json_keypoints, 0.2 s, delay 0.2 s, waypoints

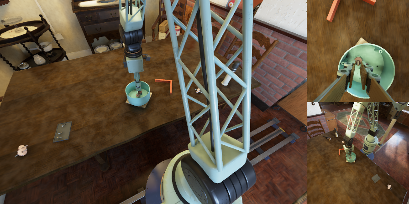R 622 35 86, 0 0 -100, -97 25 0, 16. Base. Camera 49 180 670, 56 -25 -79, -41 -91 0
{"arm": {"points": [621.9, 34.8, 205.5, 639.3, 30.1, 85.5, 604.5, 39.1, 85.5]}, "base": [0.0, 0.0, 0.000]}

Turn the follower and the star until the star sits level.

{"arm": {"points": [619.2, 33.7, 205.5, 637.1, 35.9, 85.5, 601.4, 31.2, 85.5]}, "base": [0.0, 0.6, 0.000]}
